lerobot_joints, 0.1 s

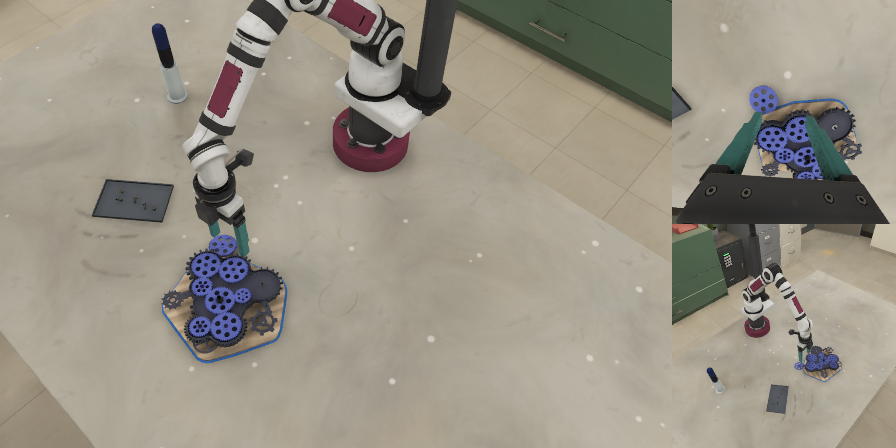R joints 0 37 103 -10 45 -20, 413 5 71, 2 3 -100, -11 99 2, 63. Camera 731 574 1024, -42 -39 -82, -68 73 0
{"j1.pos": 0.0, "j2.pos": 37.5, "j3.pos": 102.6, "j4.pos": -9.6, "j5.pos": 45.2, "j6.pos": -20.0, "grip.pos": 79}

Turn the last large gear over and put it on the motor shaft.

{"j1.pos": 4.1, "j2.pos": 38.1, "j3.pos": 104.1, "j4.pos": -8.3, "j5.pos": 42.1, "j6.pos": -38.6, "grip.pos": 79}
